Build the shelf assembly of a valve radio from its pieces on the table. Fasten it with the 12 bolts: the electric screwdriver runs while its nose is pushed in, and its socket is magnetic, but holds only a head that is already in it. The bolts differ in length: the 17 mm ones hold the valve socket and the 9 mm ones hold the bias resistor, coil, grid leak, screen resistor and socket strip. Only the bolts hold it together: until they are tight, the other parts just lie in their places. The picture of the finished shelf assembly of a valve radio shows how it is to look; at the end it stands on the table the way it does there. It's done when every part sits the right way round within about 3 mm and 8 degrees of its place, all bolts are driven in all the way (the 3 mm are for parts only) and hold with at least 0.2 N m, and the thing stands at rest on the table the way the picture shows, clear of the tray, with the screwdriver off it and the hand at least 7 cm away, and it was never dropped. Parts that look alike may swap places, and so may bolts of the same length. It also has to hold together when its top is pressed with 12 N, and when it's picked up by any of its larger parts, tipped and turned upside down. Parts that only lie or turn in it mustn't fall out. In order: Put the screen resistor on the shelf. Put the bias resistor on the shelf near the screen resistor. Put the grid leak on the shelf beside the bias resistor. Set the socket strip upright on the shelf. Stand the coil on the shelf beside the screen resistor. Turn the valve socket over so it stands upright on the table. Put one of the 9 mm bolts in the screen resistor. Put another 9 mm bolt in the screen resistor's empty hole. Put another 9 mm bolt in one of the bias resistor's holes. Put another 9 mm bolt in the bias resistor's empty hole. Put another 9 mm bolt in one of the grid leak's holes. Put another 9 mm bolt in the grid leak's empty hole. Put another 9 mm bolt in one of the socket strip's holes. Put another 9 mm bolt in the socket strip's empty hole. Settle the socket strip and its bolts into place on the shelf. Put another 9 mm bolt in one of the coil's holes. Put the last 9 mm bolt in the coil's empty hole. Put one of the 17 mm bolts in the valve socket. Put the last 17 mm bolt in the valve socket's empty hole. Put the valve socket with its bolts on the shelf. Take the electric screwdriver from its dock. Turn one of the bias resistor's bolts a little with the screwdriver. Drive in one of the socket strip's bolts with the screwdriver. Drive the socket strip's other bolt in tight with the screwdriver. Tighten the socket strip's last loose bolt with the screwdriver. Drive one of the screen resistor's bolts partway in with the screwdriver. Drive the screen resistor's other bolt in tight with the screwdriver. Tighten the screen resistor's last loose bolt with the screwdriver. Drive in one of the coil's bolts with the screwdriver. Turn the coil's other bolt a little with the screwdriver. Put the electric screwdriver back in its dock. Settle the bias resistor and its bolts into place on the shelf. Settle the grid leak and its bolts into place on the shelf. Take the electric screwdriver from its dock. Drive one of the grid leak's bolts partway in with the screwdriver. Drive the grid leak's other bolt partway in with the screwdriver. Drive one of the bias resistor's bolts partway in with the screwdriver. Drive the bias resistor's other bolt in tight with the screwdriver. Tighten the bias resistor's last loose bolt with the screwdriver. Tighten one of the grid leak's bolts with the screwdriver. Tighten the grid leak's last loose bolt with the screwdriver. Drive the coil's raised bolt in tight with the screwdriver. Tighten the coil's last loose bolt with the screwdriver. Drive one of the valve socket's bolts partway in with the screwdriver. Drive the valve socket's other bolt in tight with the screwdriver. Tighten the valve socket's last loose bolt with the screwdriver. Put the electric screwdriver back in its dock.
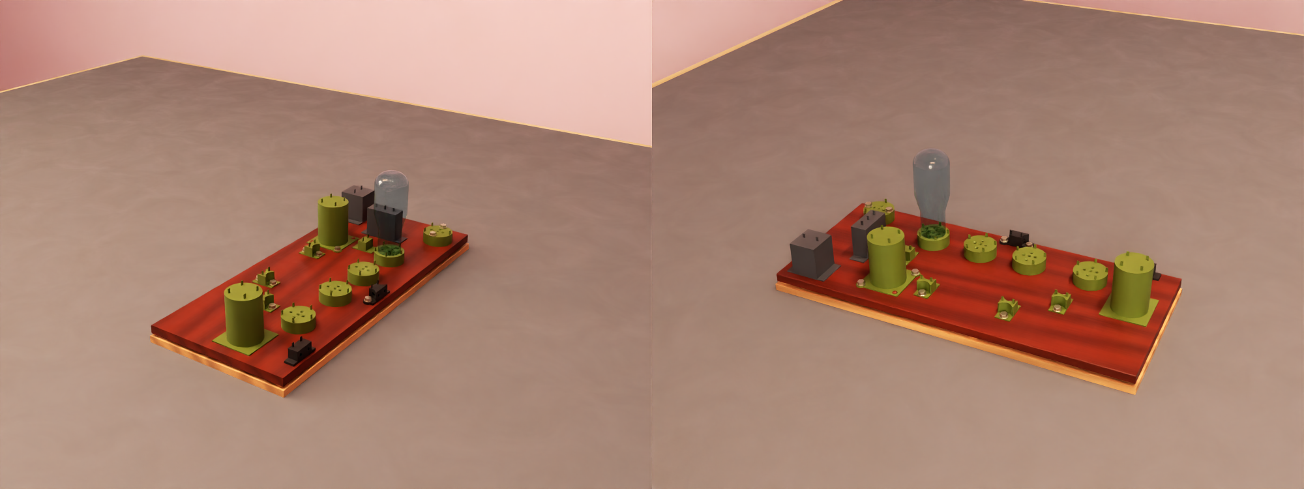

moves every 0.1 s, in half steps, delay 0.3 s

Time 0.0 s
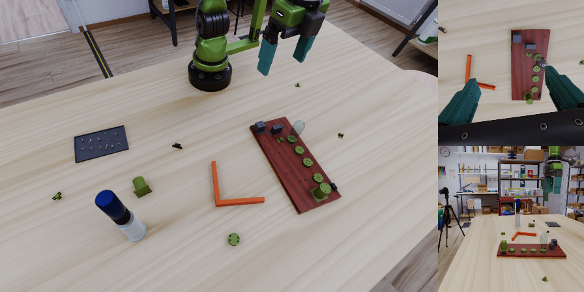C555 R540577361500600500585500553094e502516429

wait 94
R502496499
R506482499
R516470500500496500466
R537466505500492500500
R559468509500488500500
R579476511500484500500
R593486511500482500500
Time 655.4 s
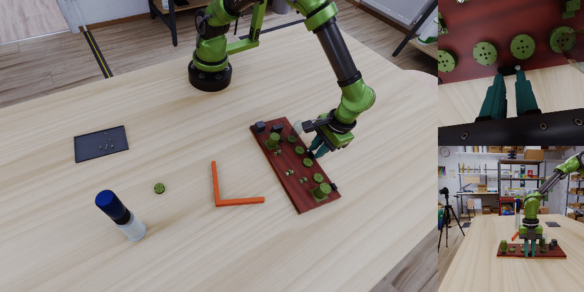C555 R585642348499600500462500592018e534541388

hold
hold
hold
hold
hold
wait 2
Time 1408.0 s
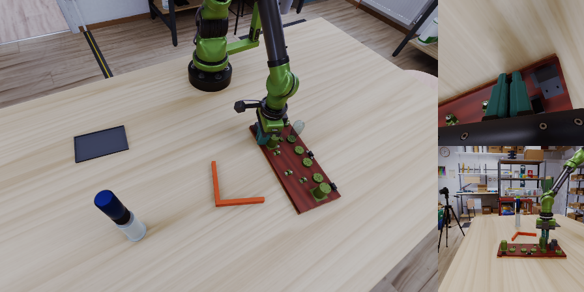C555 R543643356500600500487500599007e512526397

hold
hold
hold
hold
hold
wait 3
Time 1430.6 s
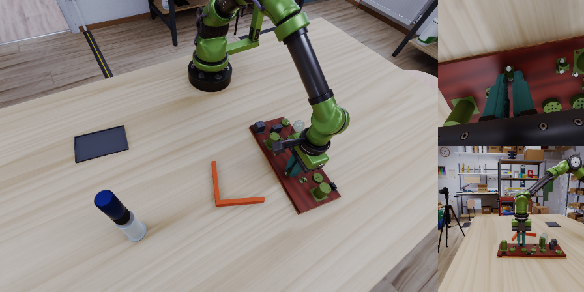C555 R563642330499600500462499593012e522542380

hold
hold
hold
R498504501
hold
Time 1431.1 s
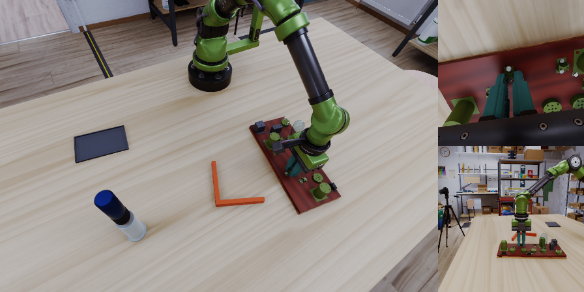C555 R563642330499600500462499593012e522542380

hold
hold
hold
hold
hold
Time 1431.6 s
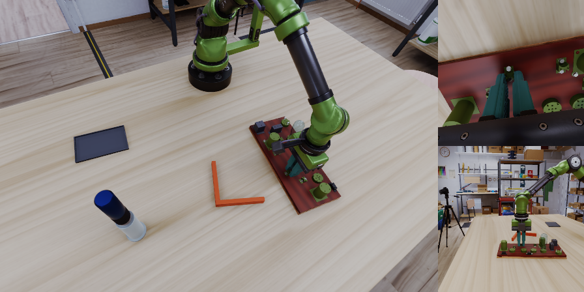C555 R563642330499600500462499593012e521542380

hold
hold
hold
hold
hold
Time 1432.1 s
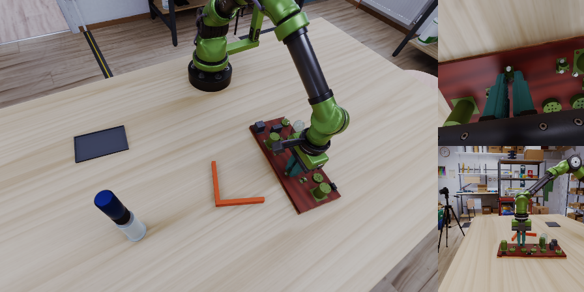C555 R563642330499600500462499593012e521542380

hold
hold
hold
hold
hold
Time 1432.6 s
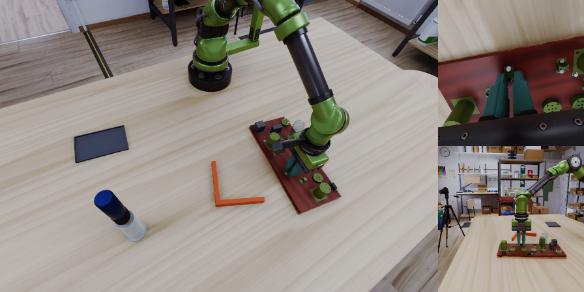C555 R563642330499600500462499593012e521542380

hold
hold
hold
hold
hold
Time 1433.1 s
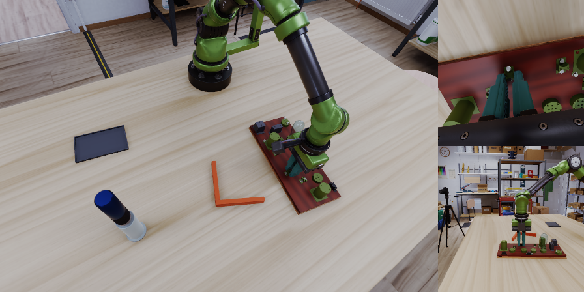C555 R563642330499600500462499593012e521542380

hold
hold
hold
hold
hold
hold
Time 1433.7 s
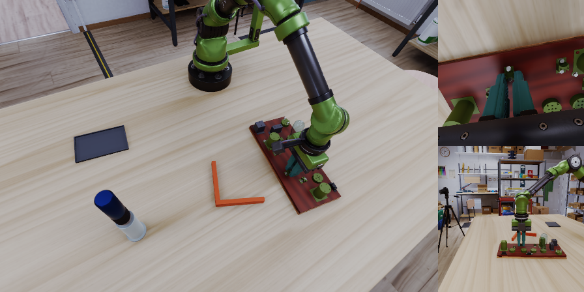C555 R563642330499600500462499593012e521542380

hold
hold
hold
hold
hold
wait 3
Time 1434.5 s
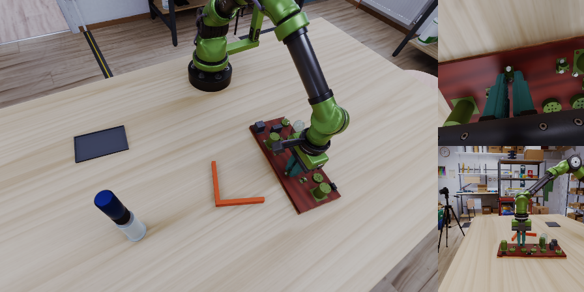C555 R563642330499600500462499593012e521542380

hold
hold
hold
hold
hold
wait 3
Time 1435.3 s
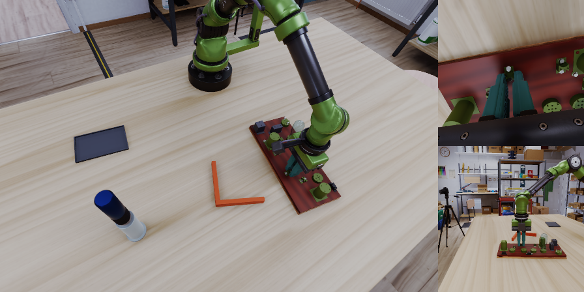C555 R563642330499600500462499593012e521542380

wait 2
R497504499
R499504498
hold
R499504498
hold
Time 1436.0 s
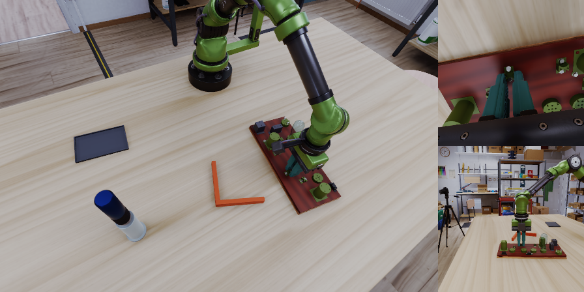C555 R563642330499600500462499593012e521542380

hold
hold
hold
hold
hold
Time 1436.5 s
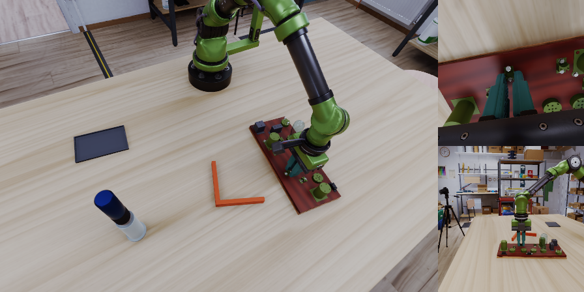C555 R563642330499600501462499593012e521542380

hold
hold
hold
hold
hold
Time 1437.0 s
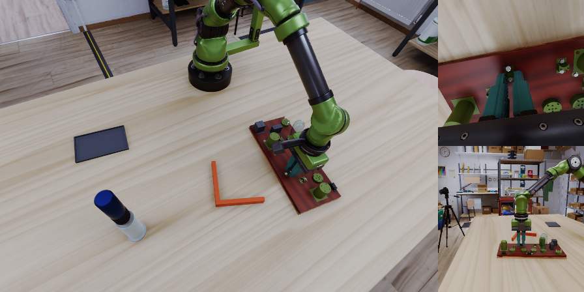C555 R563642330499600501462499593012e521542380

hold
hold
hold
hold
hold
hold
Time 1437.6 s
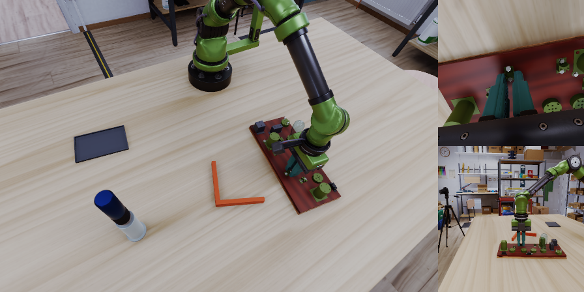C555 R563642330499600501462499593012e521542380

hold
hold
hold
hold
hold
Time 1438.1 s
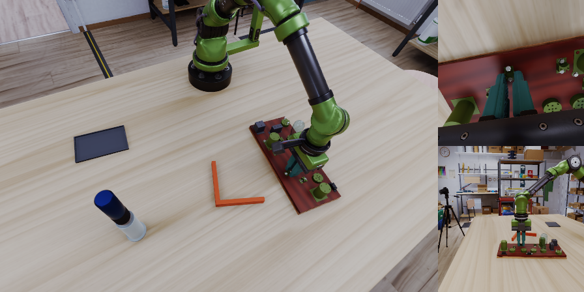C555 R563642330499600501462499593012e521542380

hold
hold
hold
hold
hold
hold
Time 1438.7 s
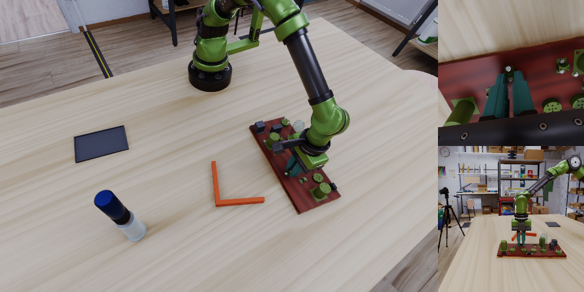C555 R563642330499600501462499593012e521542380

hold
hold
hold
hold
hold
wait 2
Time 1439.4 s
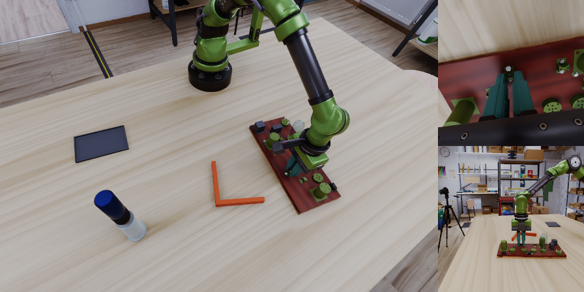C555 R563642330499600501462499593012e521542380

hold
hold
hold
hold
hold
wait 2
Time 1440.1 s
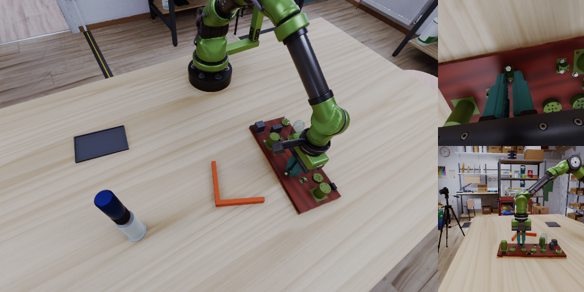C555 R563642330499600501462499593012e521542380

hold
hold
hold
R499502498
R499500498
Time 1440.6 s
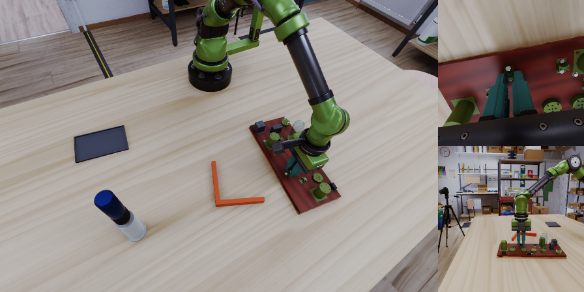C555 R563642330499600501462499593012e521542380

hold
R500500500
hold
hold
R501500502
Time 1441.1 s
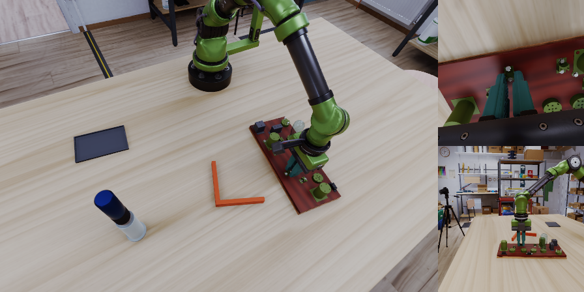C555 R563642330499600501462499593012e521542380

hold
hold
hold
hold
hold
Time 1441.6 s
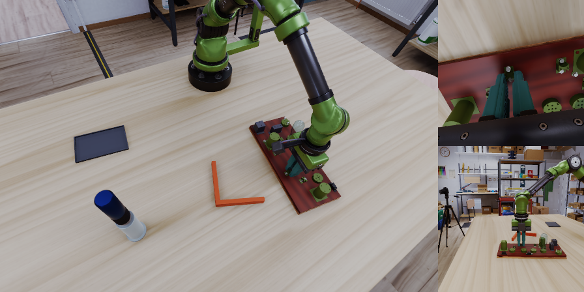C555 R563642330499600500462499593012e522542380

hold
hold
hold
hold
hold
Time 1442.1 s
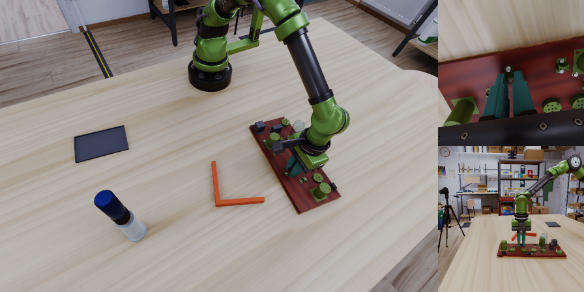C555 R563642330499600500462499593012e522542380

hold
hold
hold
hold
hold
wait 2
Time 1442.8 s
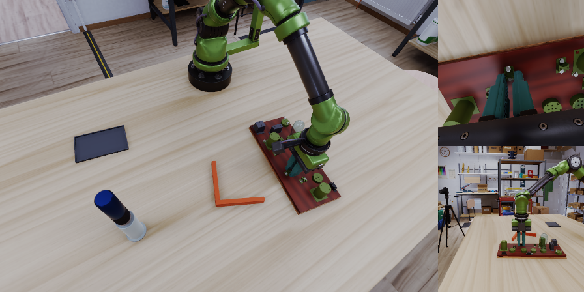C555 R563642330499600500462499593012e522542380

hold
hold
hold
hold
hold
hold
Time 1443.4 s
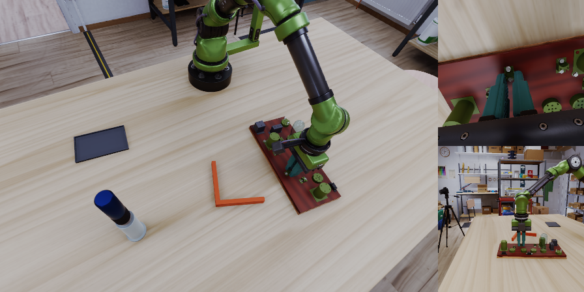C555 R563642330499600500462499593012e522542380

hold
hold
hold
hold
hold
hold
